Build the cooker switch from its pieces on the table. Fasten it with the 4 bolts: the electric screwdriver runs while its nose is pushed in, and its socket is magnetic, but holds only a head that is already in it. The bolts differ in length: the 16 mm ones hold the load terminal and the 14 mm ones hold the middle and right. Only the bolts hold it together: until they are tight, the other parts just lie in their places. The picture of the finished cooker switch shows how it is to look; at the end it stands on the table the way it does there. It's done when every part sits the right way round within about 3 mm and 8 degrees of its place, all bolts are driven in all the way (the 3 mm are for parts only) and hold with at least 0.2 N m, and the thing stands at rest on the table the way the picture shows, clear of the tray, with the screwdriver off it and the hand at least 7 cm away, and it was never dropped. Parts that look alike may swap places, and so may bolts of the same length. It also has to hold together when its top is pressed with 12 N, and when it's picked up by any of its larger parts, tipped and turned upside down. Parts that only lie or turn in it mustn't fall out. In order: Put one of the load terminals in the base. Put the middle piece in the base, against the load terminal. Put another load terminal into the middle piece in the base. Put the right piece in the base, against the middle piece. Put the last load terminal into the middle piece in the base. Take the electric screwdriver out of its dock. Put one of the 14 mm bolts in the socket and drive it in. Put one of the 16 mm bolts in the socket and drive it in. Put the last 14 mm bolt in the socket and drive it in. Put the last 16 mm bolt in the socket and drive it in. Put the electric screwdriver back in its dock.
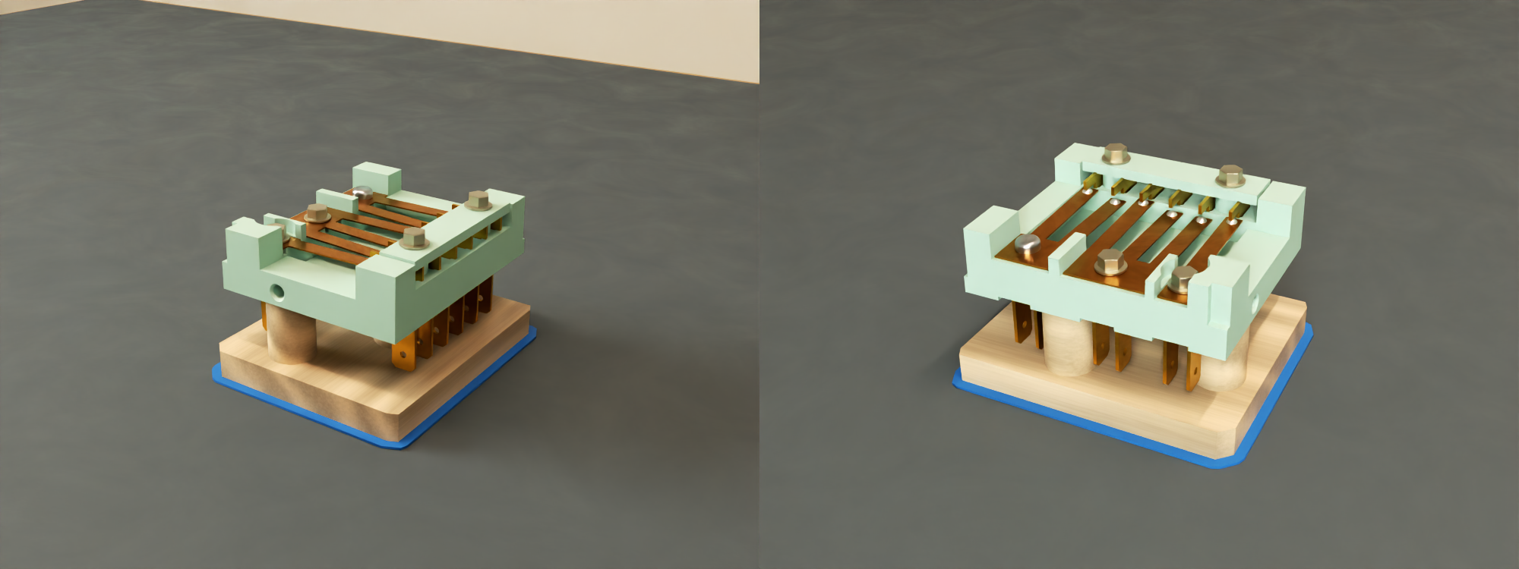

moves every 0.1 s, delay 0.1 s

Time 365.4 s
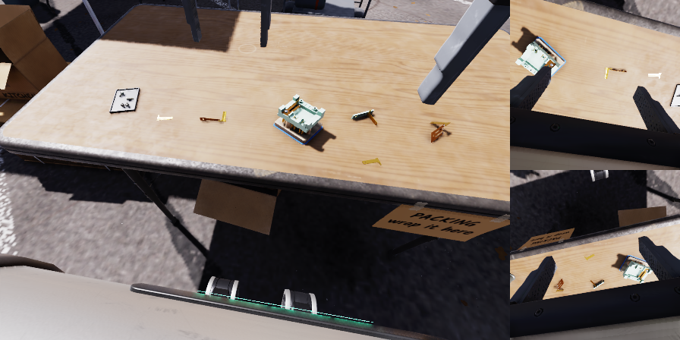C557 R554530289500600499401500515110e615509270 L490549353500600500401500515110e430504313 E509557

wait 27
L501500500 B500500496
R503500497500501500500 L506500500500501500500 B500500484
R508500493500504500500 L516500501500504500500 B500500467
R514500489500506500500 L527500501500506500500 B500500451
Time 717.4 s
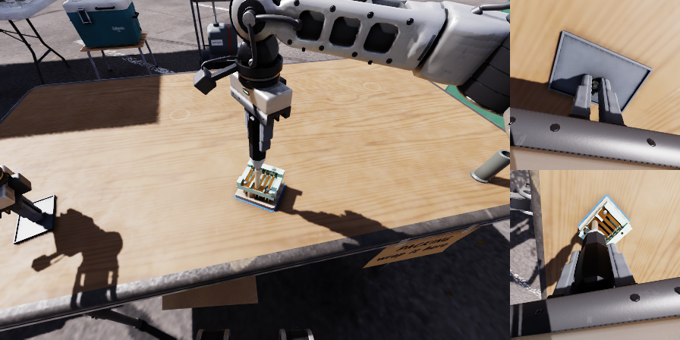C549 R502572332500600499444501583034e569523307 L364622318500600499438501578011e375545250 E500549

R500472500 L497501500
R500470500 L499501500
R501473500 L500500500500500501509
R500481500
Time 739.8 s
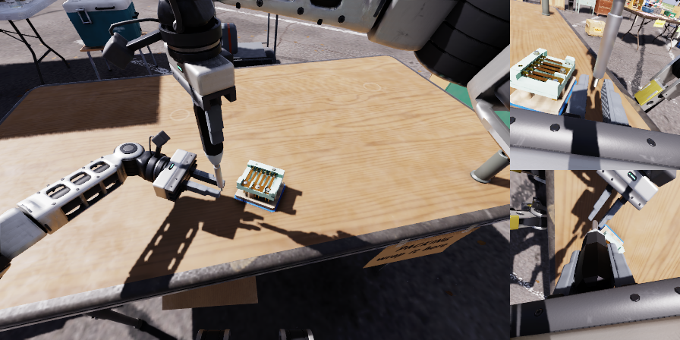C549 R482559323500600500444500583034e552514307 L482599323595518474474501404017e401575272 E500549

L498499499
L492497501
R501498500 L486495504500500500528
R502498503 L475494504
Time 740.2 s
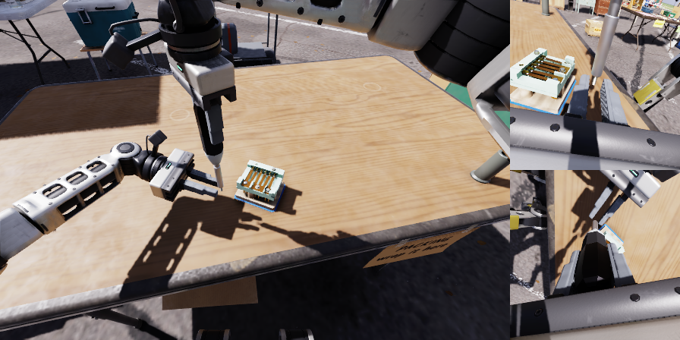C549 R482559323500600500444500583034e552514307 L480598323595518474474501404022e401574272 E500549

R505498507 L466493503
R511499516 L462491503
R518501525 L464490503e487487497
R524501532 L473492502
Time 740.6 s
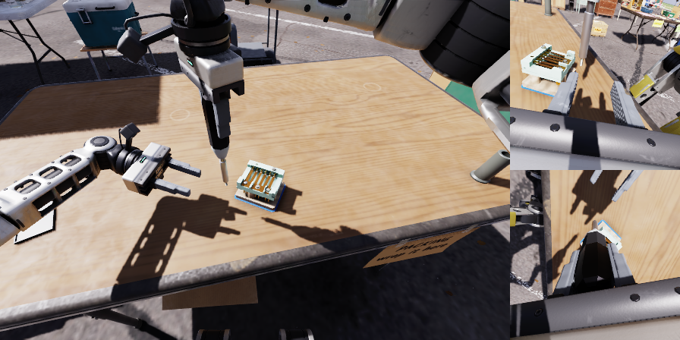C549 R486558328500600500444500583034e554514307 L466594324595518474474501404045e396571270 E500549

R527500536 L482495501
R527501536 L491497500
R525504533 L497499500
R518507525
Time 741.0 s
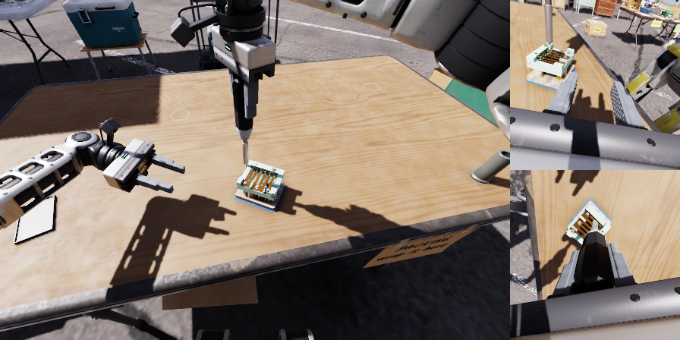C549 R497560343500600499444500583034e559516307 L459592325595518474474501404045e393568270 E500549

R512508516
R506508508
R503506503
R501503500
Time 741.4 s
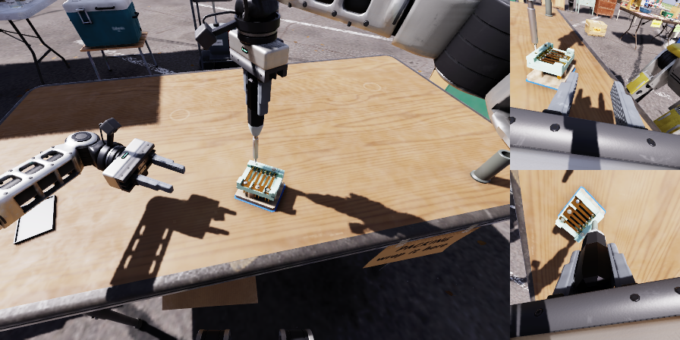C549 R502564349500600500444500583034e560518307 L459592325595518474474501404045e393568270 E500549

hold
hold
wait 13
R500500500
R501501500
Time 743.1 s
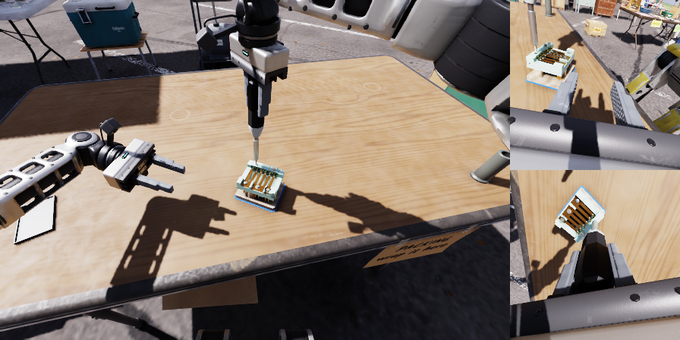C549 R502564349500600500444500583034e560518307 L459593325595518474474501404045e393568270 E500549

R501501500
R501500500
hold
hold
hold
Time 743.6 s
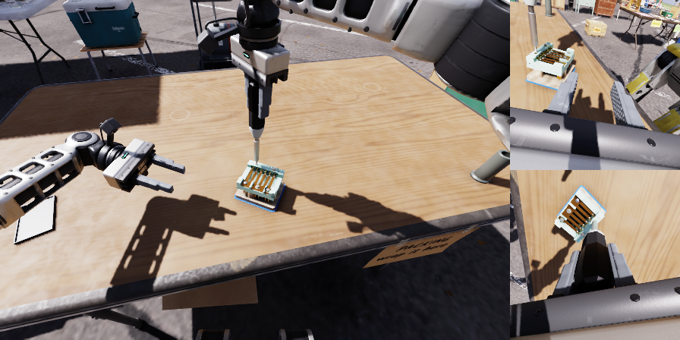C549 R502565349500600500444500583034e561519308 L459593325595518474474501404045e393568270 E500549

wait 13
R500499500
hold
R500500500
R500502500
R500503500
R500502500
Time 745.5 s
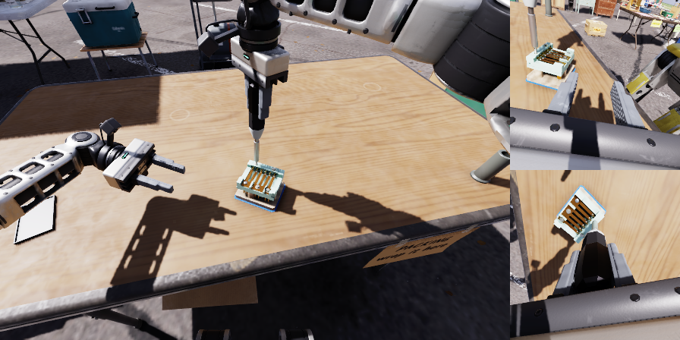C549 R502566349500600500444500583034e561519308 L459593325595518474474501404045e393568270 E500549

hold
hold
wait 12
R500500500
R500501500
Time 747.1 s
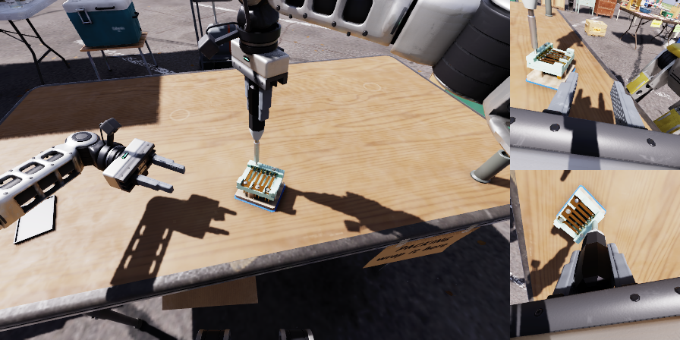C549 R502567349500600500444500583034e561519308 L459593325595518474474501404045e393568270 E500549

R499503500
R499503499
R499504499
R499504499
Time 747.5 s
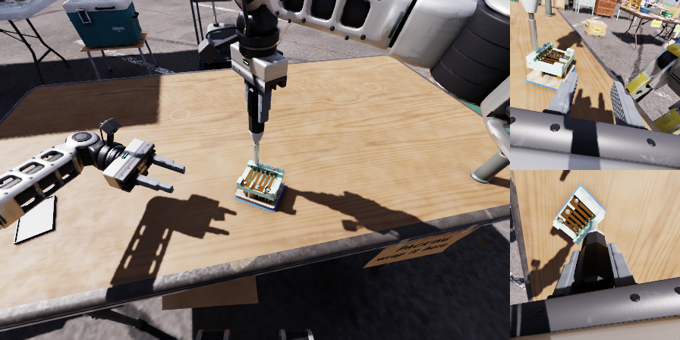C549 R502568349500600500444500583034e561520308 L459593325595518474474501404045e393568270 E500549

R500504500
R499505500
hold
hold
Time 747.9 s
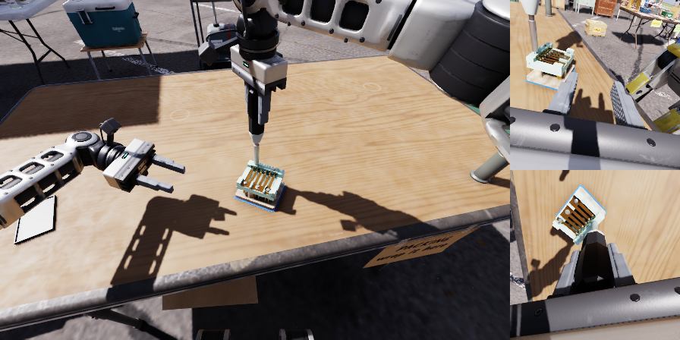C549 R502569349500600500444500583034e560521308 L459593325595518474474501404045e393568270 E500549

R500504500
hold
R500504501
R500504500
